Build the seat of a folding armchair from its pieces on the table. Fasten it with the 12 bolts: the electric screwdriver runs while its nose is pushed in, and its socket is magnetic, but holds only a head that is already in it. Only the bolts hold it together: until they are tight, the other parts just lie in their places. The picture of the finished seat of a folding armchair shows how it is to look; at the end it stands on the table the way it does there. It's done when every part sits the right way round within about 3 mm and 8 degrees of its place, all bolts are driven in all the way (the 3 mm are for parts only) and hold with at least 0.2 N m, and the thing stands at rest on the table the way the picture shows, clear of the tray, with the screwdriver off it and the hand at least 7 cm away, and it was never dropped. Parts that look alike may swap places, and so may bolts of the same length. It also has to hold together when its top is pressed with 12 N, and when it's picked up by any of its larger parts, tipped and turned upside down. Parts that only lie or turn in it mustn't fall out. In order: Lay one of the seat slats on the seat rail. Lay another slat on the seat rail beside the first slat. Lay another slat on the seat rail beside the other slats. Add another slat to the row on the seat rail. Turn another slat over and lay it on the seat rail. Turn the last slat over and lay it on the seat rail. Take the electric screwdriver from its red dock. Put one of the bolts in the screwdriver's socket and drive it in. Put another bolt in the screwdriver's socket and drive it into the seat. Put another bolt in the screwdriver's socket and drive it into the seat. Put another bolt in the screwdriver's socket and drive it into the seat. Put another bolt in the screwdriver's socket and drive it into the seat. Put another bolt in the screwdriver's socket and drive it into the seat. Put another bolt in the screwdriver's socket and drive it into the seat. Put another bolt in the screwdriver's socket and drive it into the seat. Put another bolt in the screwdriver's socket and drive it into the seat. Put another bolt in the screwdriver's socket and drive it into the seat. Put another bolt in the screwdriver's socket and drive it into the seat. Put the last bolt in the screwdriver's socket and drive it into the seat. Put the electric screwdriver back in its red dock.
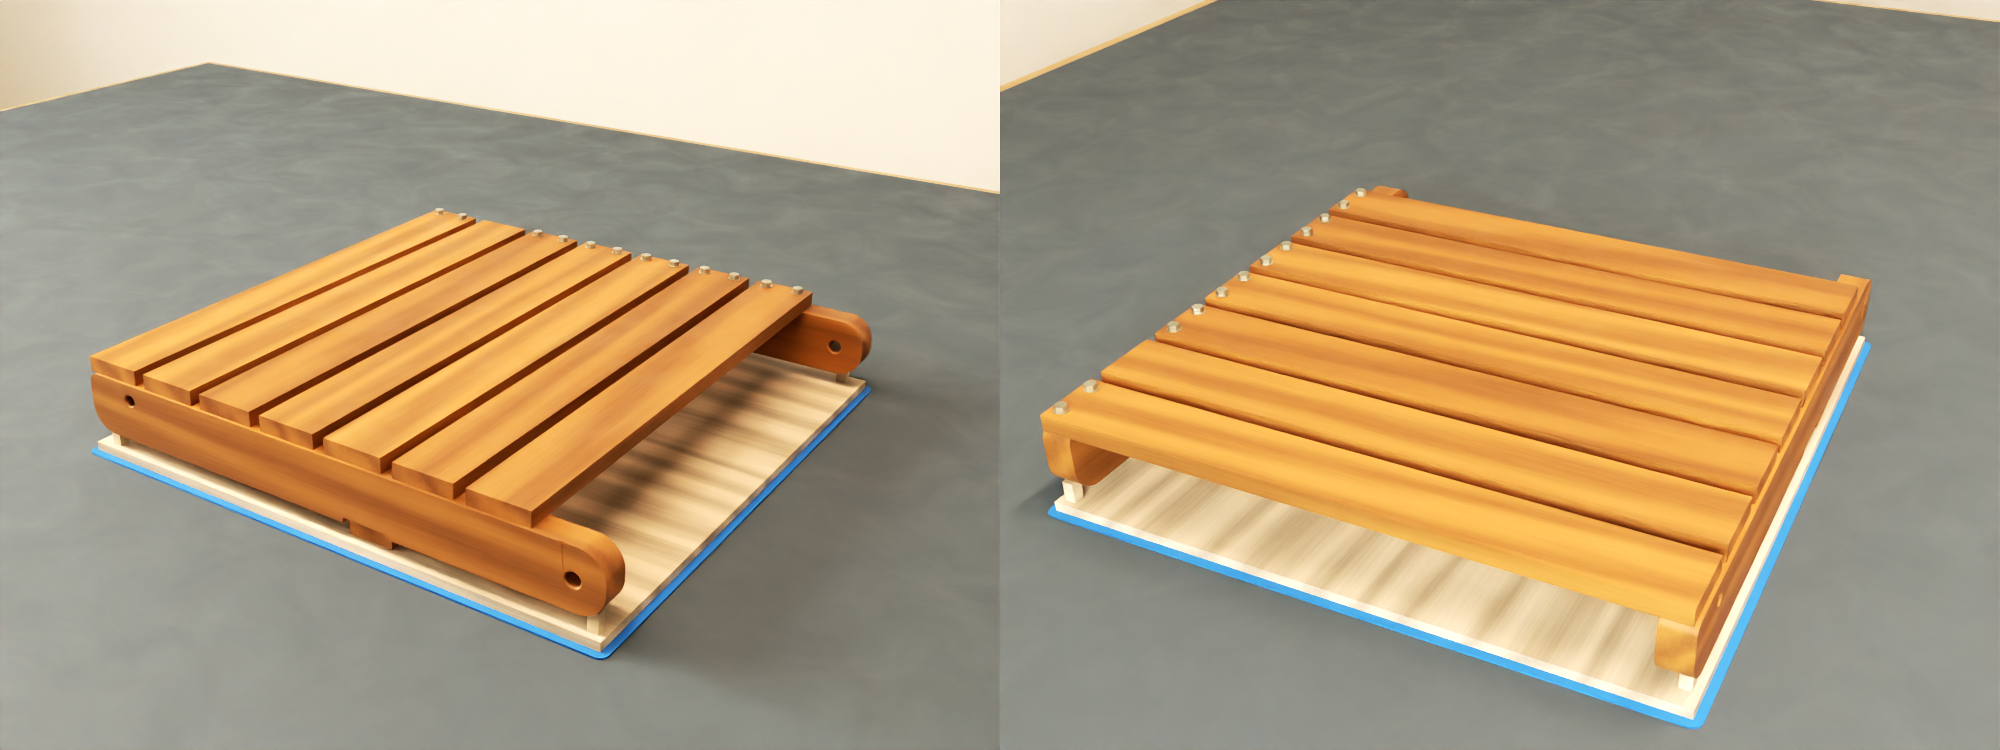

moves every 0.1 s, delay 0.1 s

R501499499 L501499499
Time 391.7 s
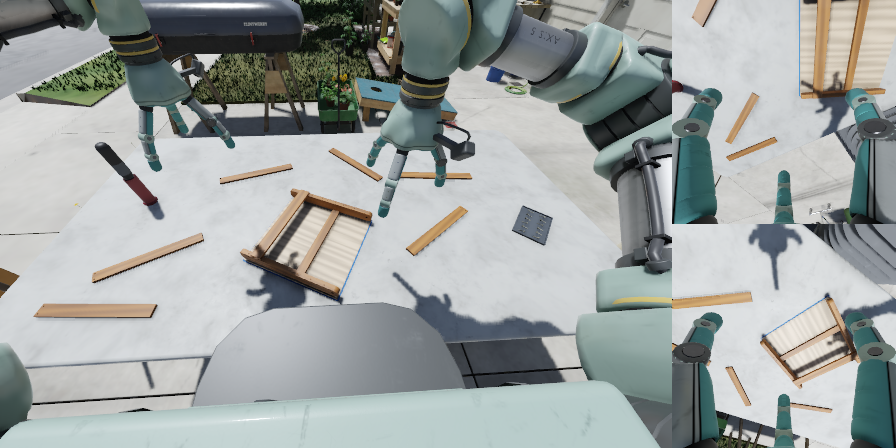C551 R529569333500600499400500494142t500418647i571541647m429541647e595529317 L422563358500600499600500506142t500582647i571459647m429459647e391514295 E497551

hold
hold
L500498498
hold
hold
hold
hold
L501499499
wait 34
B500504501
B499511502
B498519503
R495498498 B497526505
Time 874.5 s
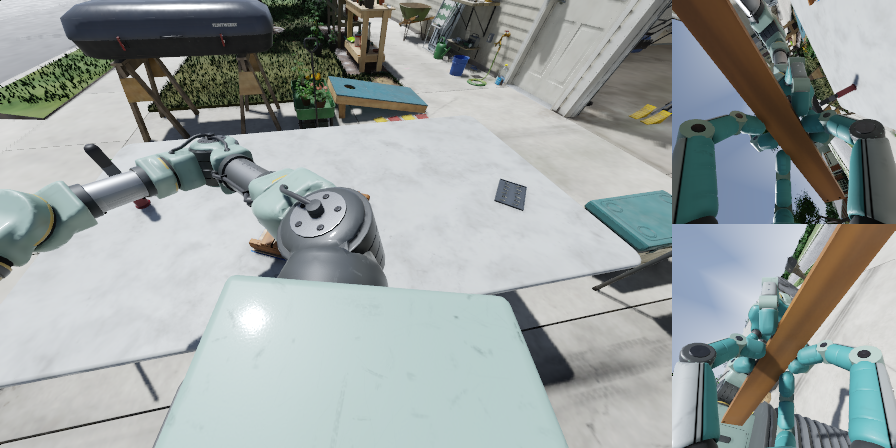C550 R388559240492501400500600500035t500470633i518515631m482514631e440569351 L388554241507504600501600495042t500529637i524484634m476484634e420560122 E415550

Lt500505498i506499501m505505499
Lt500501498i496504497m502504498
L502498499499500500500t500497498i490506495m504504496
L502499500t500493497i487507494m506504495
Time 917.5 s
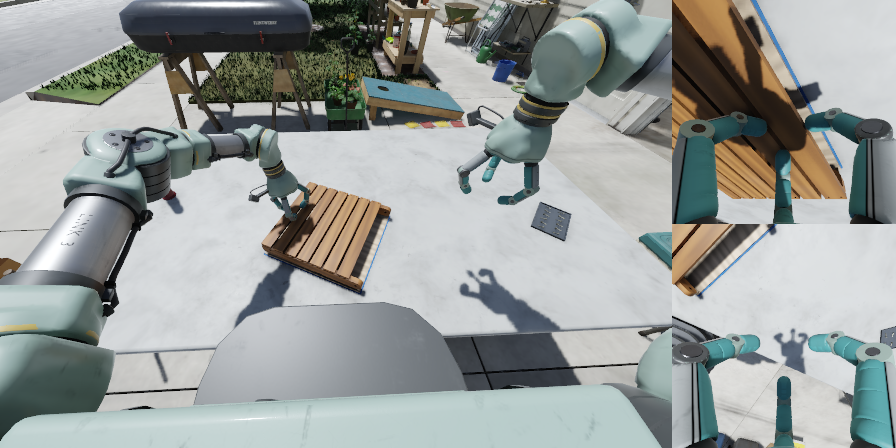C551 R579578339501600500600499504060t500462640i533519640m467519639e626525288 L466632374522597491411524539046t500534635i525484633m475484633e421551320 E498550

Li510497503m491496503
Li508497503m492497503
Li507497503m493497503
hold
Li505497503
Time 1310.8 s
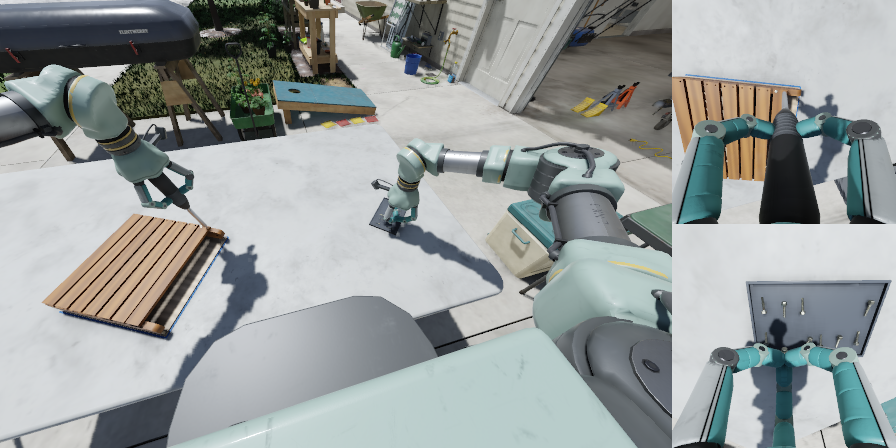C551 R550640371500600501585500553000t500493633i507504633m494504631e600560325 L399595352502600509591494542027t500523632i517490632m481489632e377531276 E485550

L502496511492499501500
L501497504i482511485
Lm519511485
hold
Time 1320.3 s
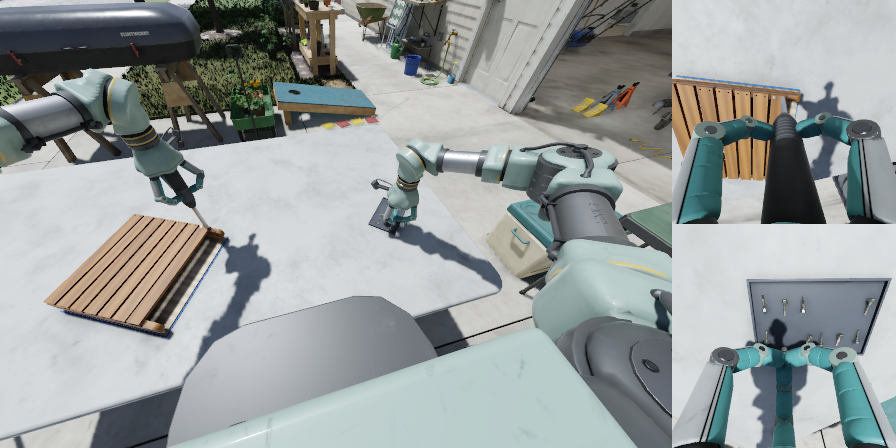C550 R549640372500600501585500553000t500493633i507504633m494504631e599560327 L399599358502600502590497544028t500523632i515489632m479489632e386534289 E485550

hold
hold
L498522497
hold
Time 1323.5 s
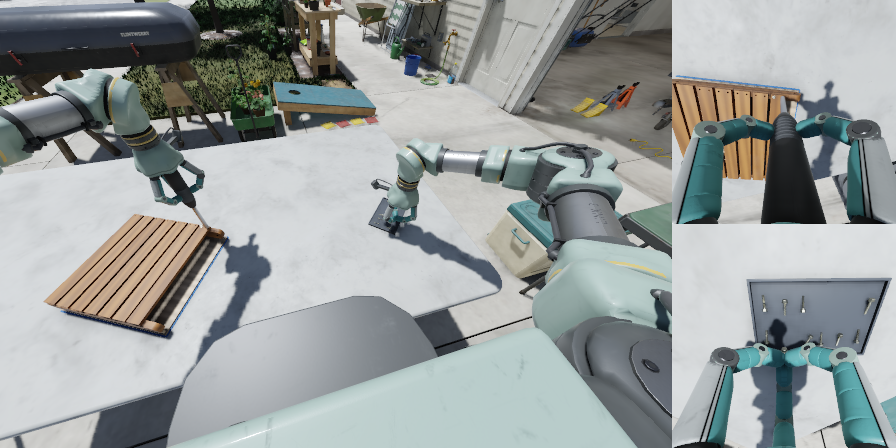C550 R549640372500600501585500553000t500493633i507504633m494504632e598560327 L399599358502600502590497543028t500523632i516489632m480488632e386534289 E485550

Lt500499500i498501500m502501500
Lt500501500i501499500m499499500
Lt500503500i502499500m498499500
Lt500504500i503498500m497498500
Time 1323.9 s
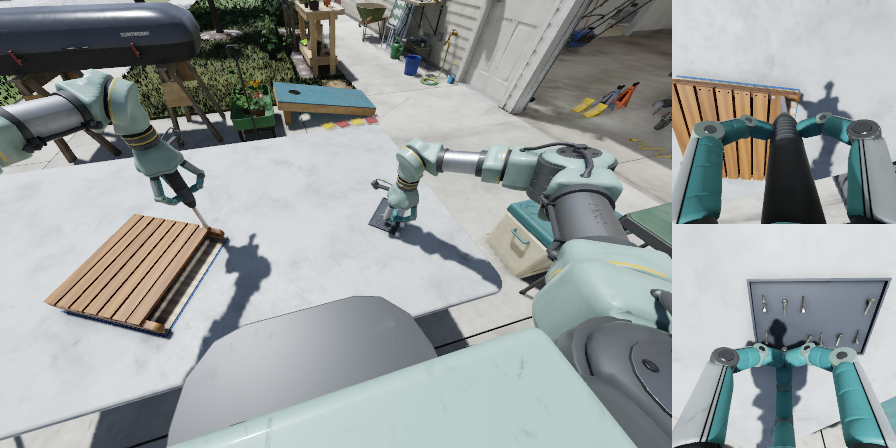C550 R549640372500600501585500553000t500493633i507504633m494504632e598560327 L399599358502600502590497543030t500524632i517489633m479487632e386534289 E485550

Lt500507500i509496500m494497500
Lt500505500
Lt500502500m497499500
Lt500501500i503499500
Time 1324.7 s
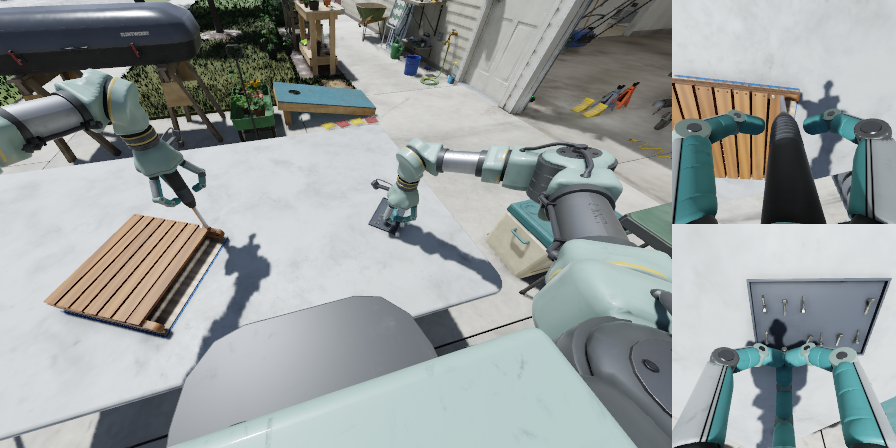C550 R549640372500600501585500553000t500493633i507504633m494504632e599560327 L400599358503600501590497543046t500531632i527485633m473485632e387534289 E485550

Lt500489500i490506500m510506500
Lt500489500i490506500m510506500
Lt500497499i496502498m504502498
Lt500492494i489506491m511506491
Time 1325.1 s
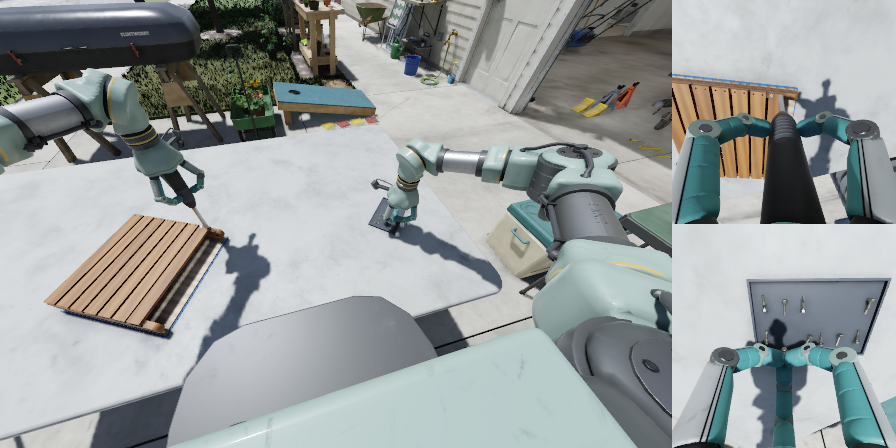C550 R549640372500600501585500553000t500493633i507504633m494504632e599560327 L400599358504600500590496543030t500523633i519489633m480489633e387534289 E485550

Lt500486490i481511484m519511484
Lt500484490i480512483m521512483
hold
hold
hold
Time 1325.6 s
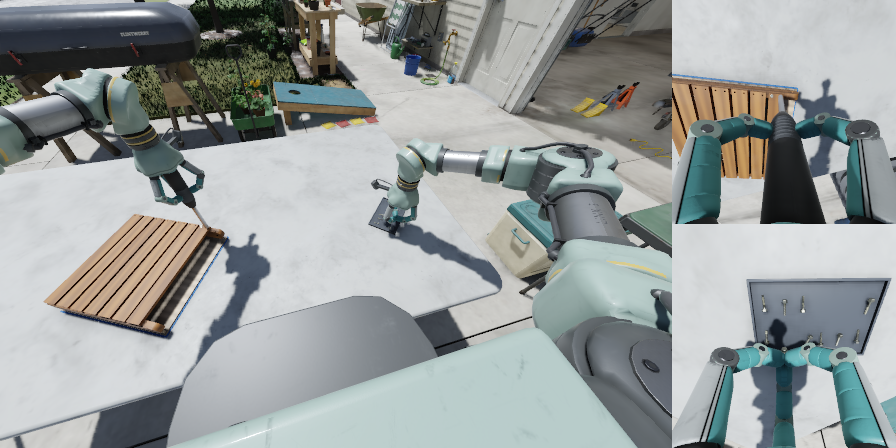C550 R549640372500600501585500553000t500493633i507504633m494504632e599560327 L400599358504600500590496543028t500522632i519489632m481489632e387534289 E485550

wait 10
L497515496
L497503496
Rt500504497 L496493496
L497483496
L497482496
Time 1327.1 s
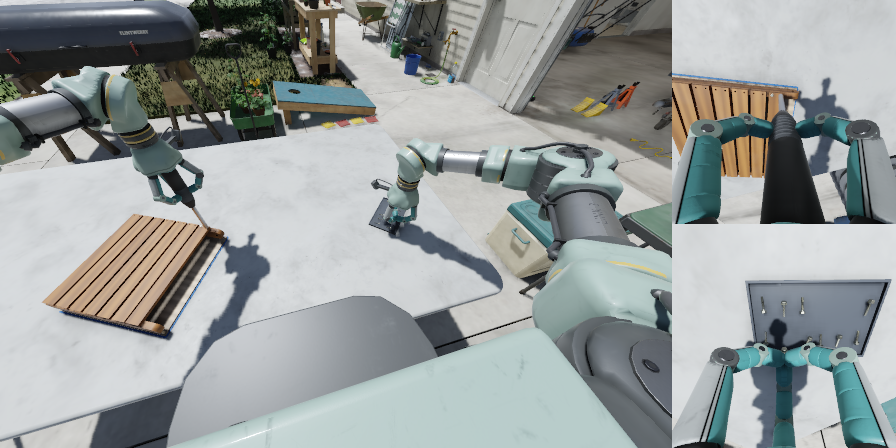C551 R550640372500600500585500553000t500493633i507504633m494504632e599560325 L400598357504600499590496543028t500522632i519490632m481489632e387533288 E485550

L498482497t500484489
L497490499500500500500
L493496502501501499500
L490499505502500499500i480510483
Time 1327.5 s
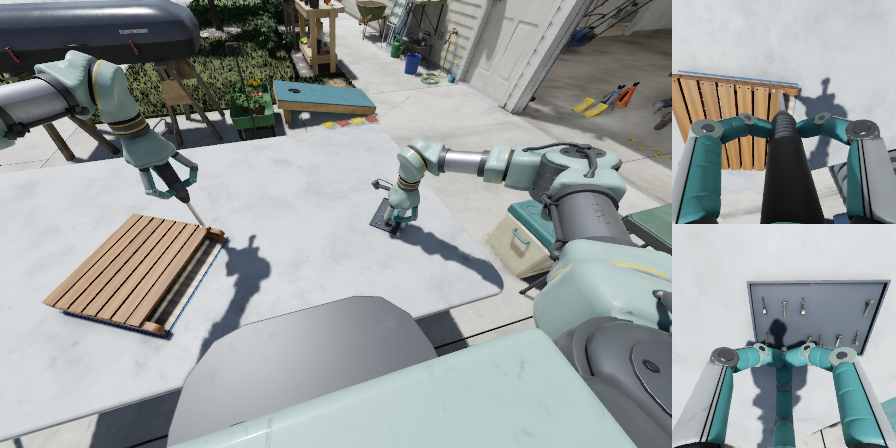C551 R550640371500600501585500553000t500493633i507504633m494504632e601560325 L400594356504600498590497543028t500522632i519490632m481489632e388530287 E485550

L490499505502500499500t500485489m519511483
L493499503
L497500500
L499501498501500500500
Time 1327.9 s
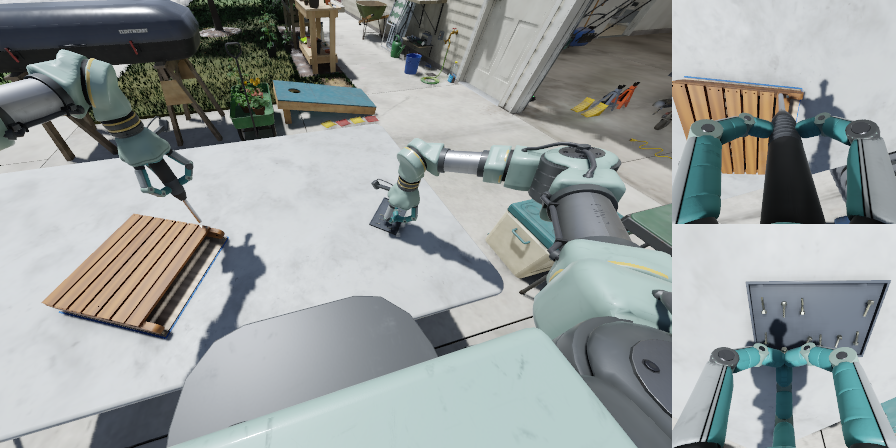C551 R550640371500600501585500553000t500493633i507504633m494504632e600560325 L396594358506600500590495543028t500522632i519490632m481489632e388531287 E485550

L500501498
hold
L500499498
hold
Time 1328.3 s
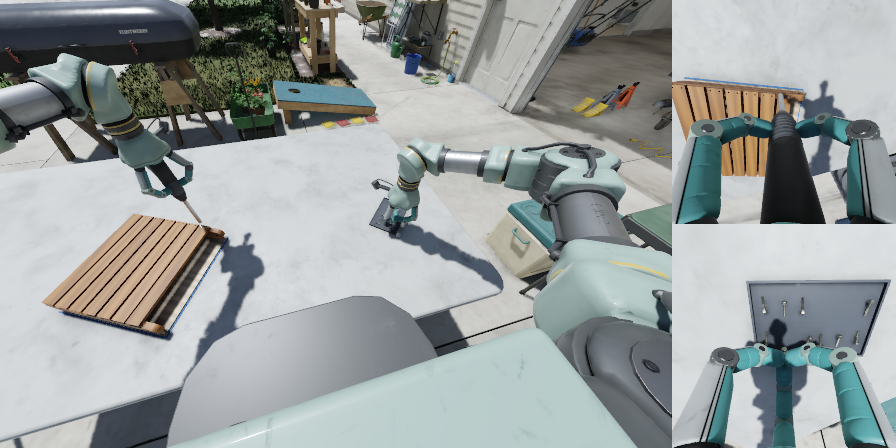C551 R550640371500600501585500553000t500493633i507504633m494504632e600560325 L395595359506600501590494543028t500522632i519490632m481489632e388532287 E485550

hold
hold
Lm519512483
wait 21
L500498497
L500500495
L500500494
L500500494
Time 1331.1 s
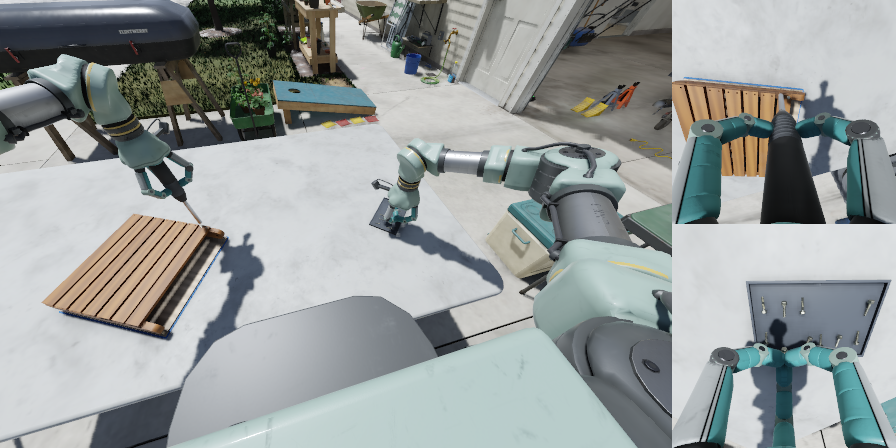C551 R550640371500600501585500553000t500493633i507504633m494504632e600560325 L395595358506600501590494543028t500522632i519490632m481489632e387532287 E485550

L500500495
hold
L499499497
L499499498
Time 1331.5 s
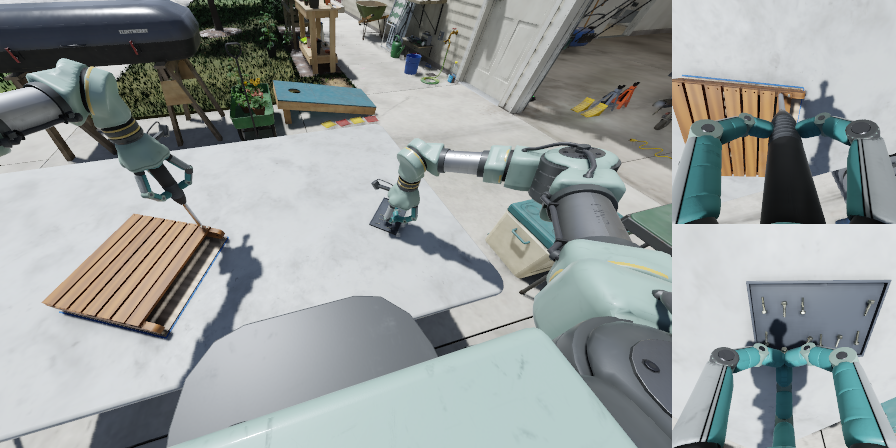C551 R550640371500600501585500553000t500493633i507504633m494504632e600560325 L395596357506600501590494543028t500522632i519490632m481489632e386533286 E485550

L500500498
hold
L501500498
hold
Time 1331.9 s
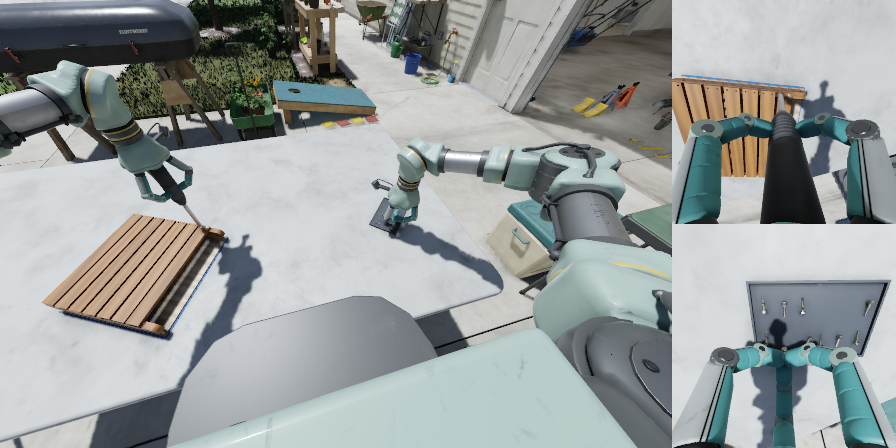C551 R550640371500600501585500553000t500493633i507504633m494504632e600560325 L395597357506600501590494543028t500522632i519490632m481489632e386533286 E485550

L500499498
L500499498
hold
L500500498
hold
L500498498
hold
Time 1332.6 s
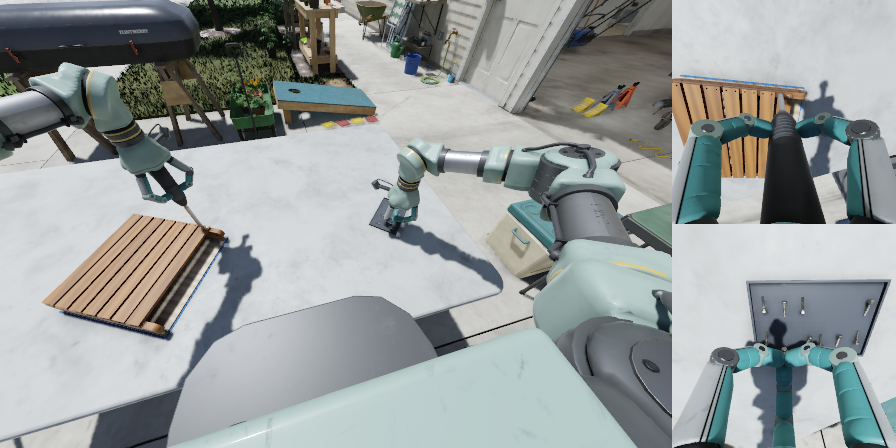C551 R550640371500600501585500553000t500493633i507504633m494504632e600560325 L395597357506600501590494543028t500522632i519490632m481489632e385533286 E485550

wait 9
L500501499
L500504499
L500507498
L500509498
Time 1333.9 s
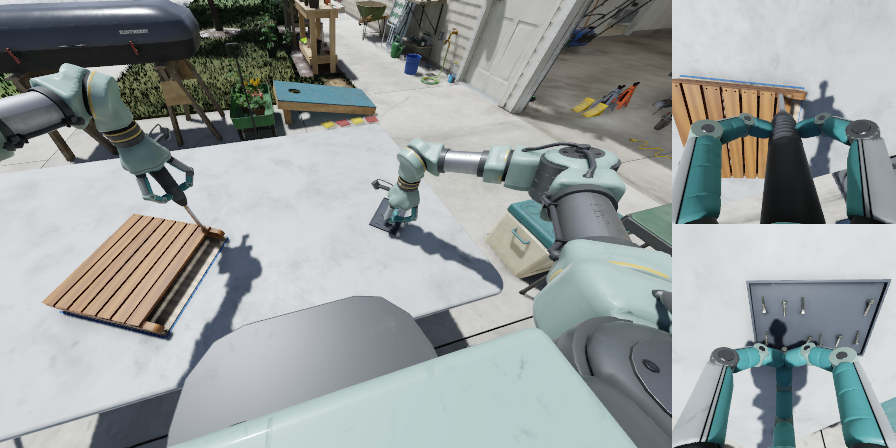C551 R550640371500600501585500553000t500493633i507504633m494504632e600560325 L395598357506600501590494543028t500522632i519490632m481489632e385534286 E485550

L500510498i480511483
L500512499
L499513498
L500515497i482514483m521510483
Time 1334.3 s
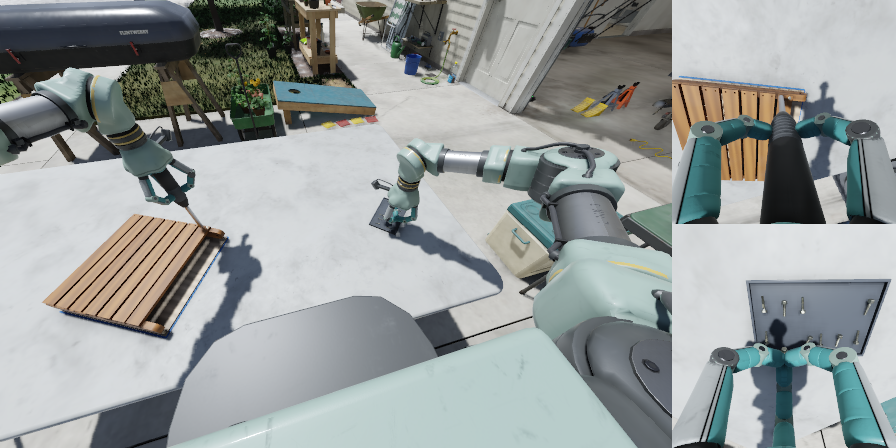C550 R550640371500600501585500553000t500493633i507504633m494504632e600560326 L395599358505600502590494544028t500522632i517487632m479491632e385535286 E485550

L500518497i482513484
L499519498
L498520498
L498521498
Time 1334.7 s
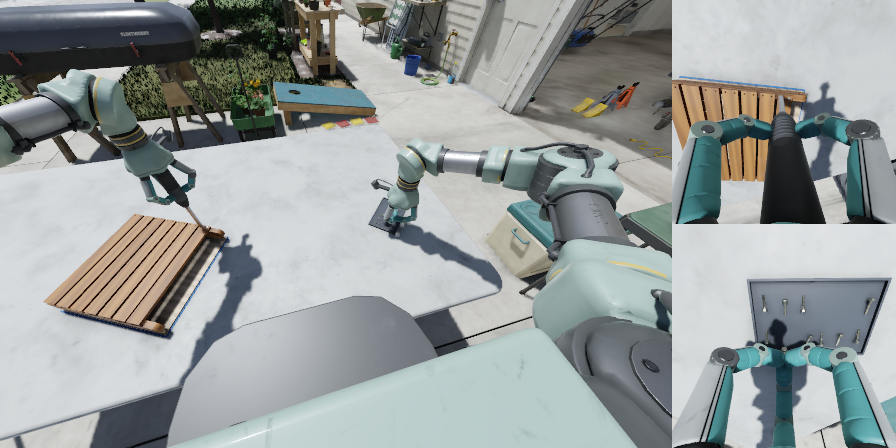C550 R550640372500600501585500553000t500493633i507504633m494504632e599560327 L395599358505600503590494543028t500522632i518488632m480490632e385535288 E485550

hold
L499522497
hold
L498521497
L498521497
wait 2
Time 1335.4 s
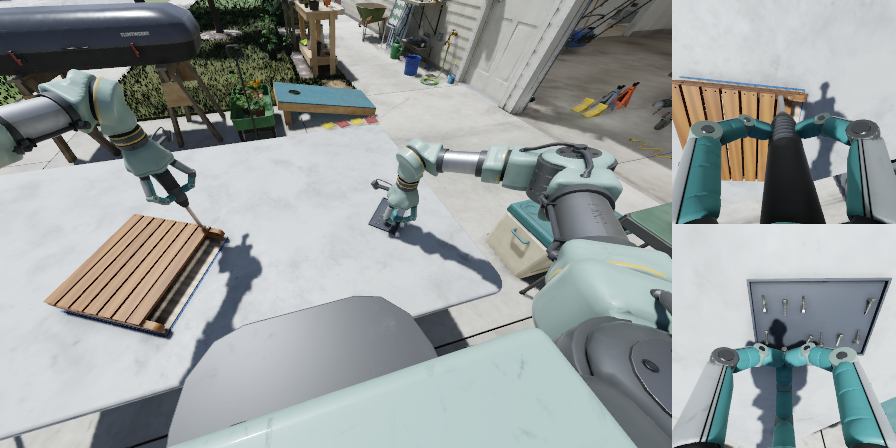C550 R549640372500600501585500553000t500493633i507504633m494504632e598560327 L394599359505600502590494543028t500522632i518488632m480490632e385535288 E485550

hold
hold
hold
hold
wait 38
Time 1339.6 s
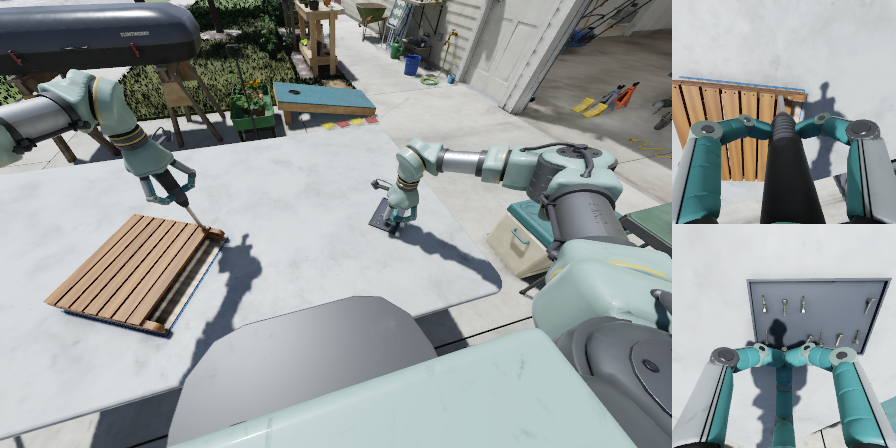C550 R549640372500600501585500553000t500493633i507504633m494504632e599560327 L394599359505600502590494543028t500522632i518488632m480490632e385535288 E485550

hold
hold
hold
hold
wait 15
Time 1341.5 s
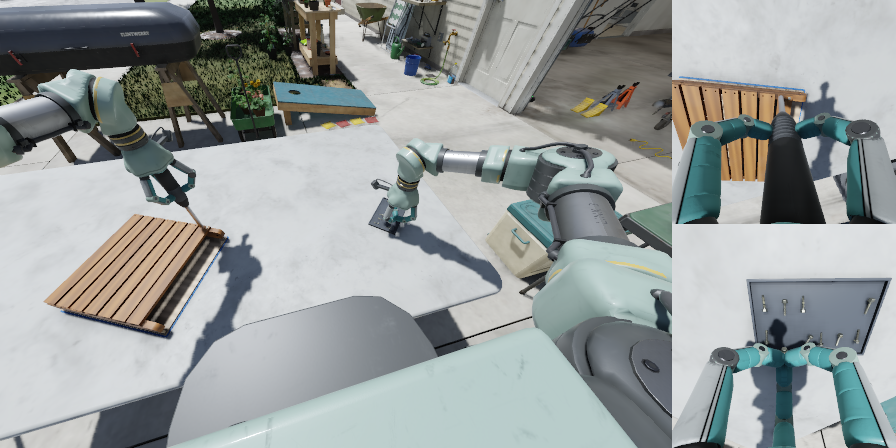C550 R549640372500600501585500553000t500493633i507504633m494504632e599560327 L394599359505600502590494543028t500522632i518488632m480490632e385535288 E485550

hold
hold
hold
hold
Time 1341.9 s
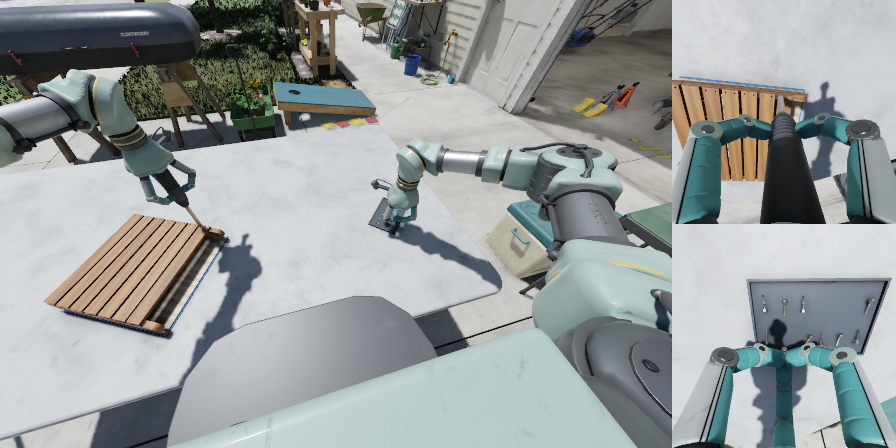C550 R549640372500600501585500553000t500493633i507504633m494504632e599560327 L394599359505600502590494543028t500522632i518488632m480490632e385535288 E485550

hold
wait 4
R498496500 L499518497t500488492i485510487m518509487
R498491501 L498510498t500491494i489508491m513506491
R494485499500499502500 L498504498t500495497i493505496m508504496
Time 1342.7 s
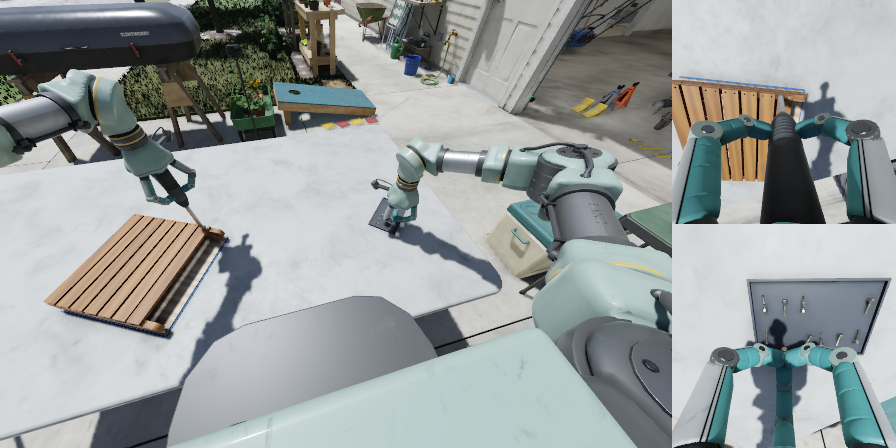C550 R549640372500600501585500553000t500493633i507504633m494504632e599560327 L394599359505600502590494543028t500522632i518488632m480490632e385535288 E485550

R487481495501498507500 L499498498t500499500i499500500m501501500
R478481489502496513500 L500495497t500500499i500499500m499500500
R469484485502495519500 L501493496t500499499m500500499
R464488484503494523500 L501495496t500493497i493506495m509504495
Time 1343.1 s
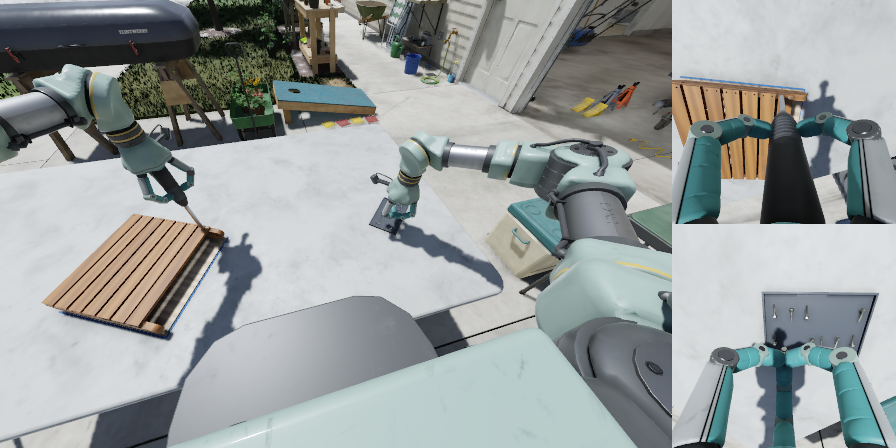C551 R546634370492600502583506555000t500493633i507504633m494504632e603558324 L395598358506600501590494543031t500524633i518488633m478489633e386534286 E485550

R462489486504493525500 L500495497t500486493i484511488m518509489
R462491487505493525500 L500495498t500481488i477515481m524513482
R462492486505494525500 L500493498
R460494484505494525500 L501489498
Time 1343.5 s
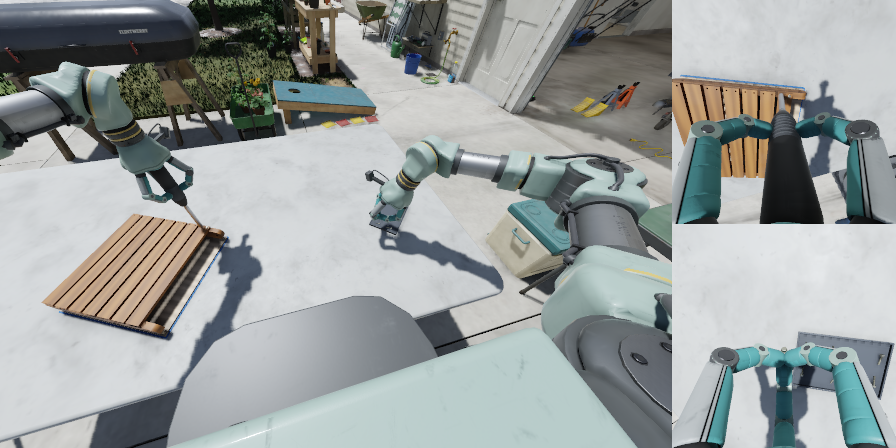C551 R531630365462592504573527563000t500493633i507504633m494504632e608563319 L395597357506600501590494543028t500522632i518489632m480490632e386533286 E485550

R459494484506494525500 L500482498
R459494484507494525500 L500477498
R460493484507495525500 L500475498m522513483
R460492484507496525500 L504477498500500499500
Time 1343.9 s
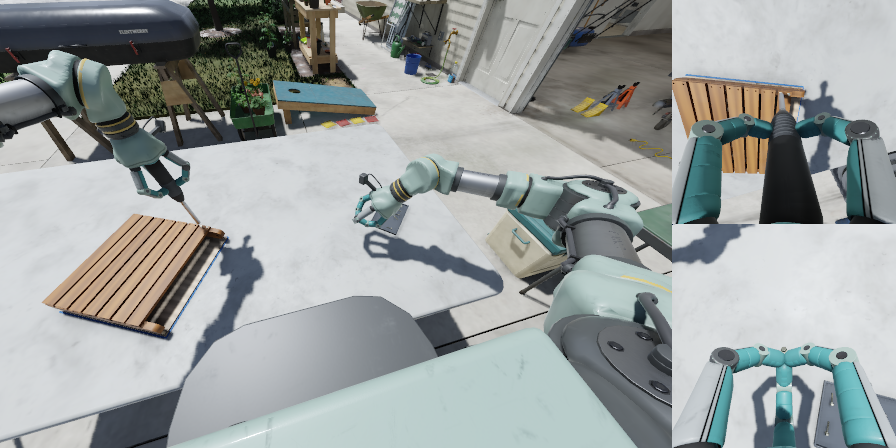C551 R514627359434575506556544571000t500493633i507504633m494504632e610572315 L395592357506600501590494543028t500522633i518489632m481489632e386530286 E485550

R460491486508496524500 L510485496499500497500i477513481
R459491486508496524500 L520491495499500495500
R458493485508497524500 L533492494499500492500
R459494484508498524500 L545491492499500489500
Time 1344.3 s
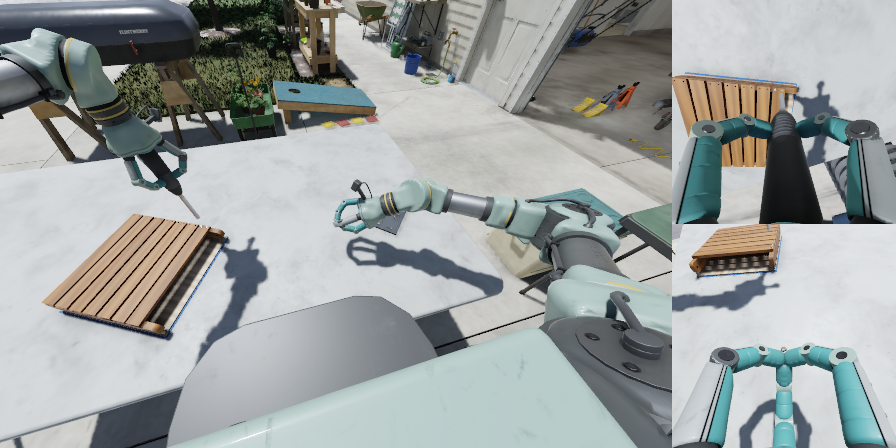C551 R498624354414550507536551578000t500493633i507504633m494504632e608583312 L398586356509600500590492543028t500522633i518489632m481489632e387527285 E485550

R462495484509498523500 L552490490499500487500
R469495486508499520500i494497496 L555489488499500486500
R478496490506499515500 L556488489499500486500
R488497494503500509500 L556487489499500486500
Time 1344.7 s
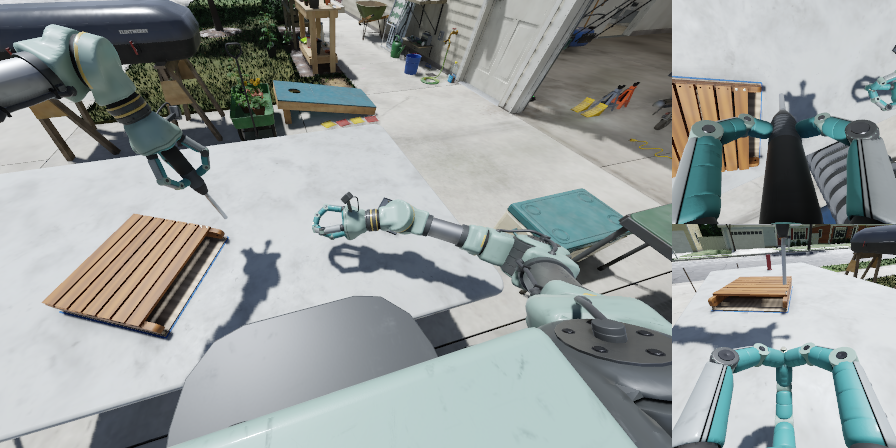C551 R483621349403522508518551584000t500493633i507504633m494504632e600601306 L417583354524597499588478543028t500522633i518489632m481489632e387528285 E485550

L555487490499500486500
L555487490499500486500m521513483
R499498499 L555488489498500486500
R499498499501500500500 L551490489499500487500
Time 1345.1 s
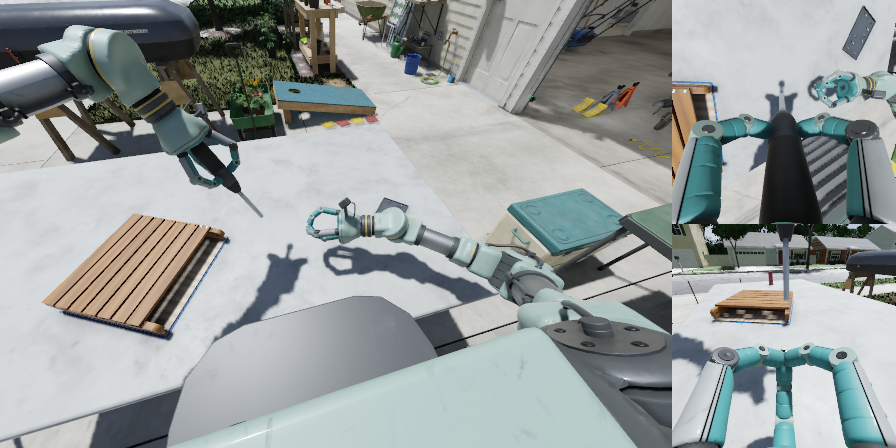C551 R480621348401514509514550585000t500493633i507504633m494504632e597607303 L436579351539592498583465544028t500522632i518489632m481489632e387531287 E485550

L541496492499500490500
L528501495500500493500
L516505497
L507505497i477513481
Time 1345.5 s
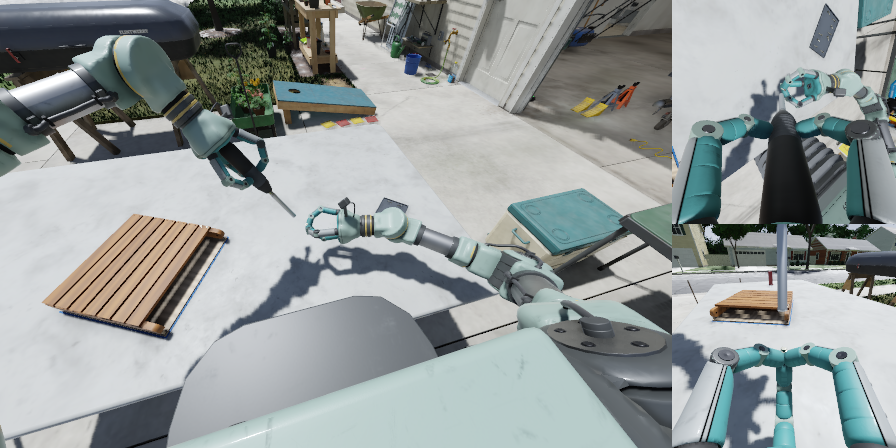C551 R480621348401513509514550586000t500493633i507504633m494504632e597607303 L455578348553585497577454544028t500522632i518489632m481489632e389535289 E485550

hold
hold
hold
hold
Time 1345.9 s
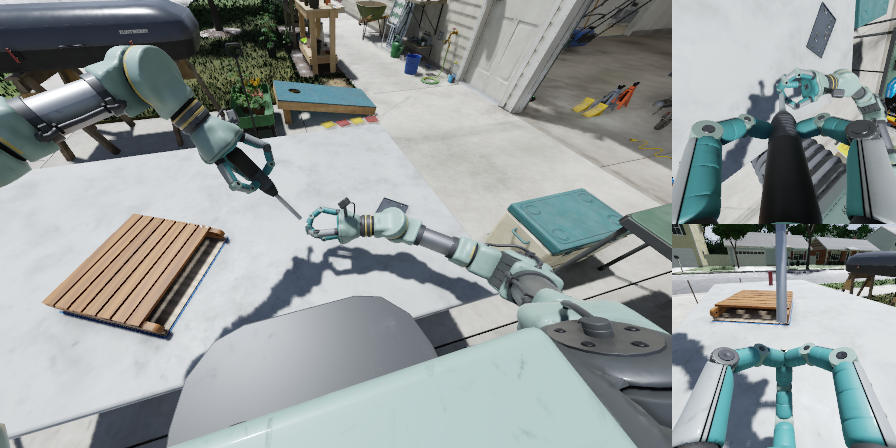C551 R480621348401513509514550586000t500493633i507504633m494504632e597607303 L457579347554584497576453544028t500522632i518489632m481489632e389537290 E485550

hold
Lm521514484
hold
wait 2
Li477513481
